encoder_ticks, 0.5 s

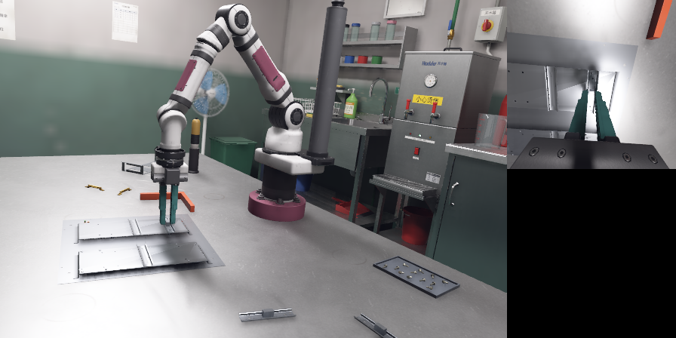R joints -3 37 117 -8 30 -85, 352 17 28, -1 0 -100, -98 18 1, 12. Camera 711 862 376, -57 -79 -22, -82 56 10
2015,2473,3381,1962,2386,1086,12

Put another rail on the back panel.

2015,2459,3383,1958,2400,1083,20
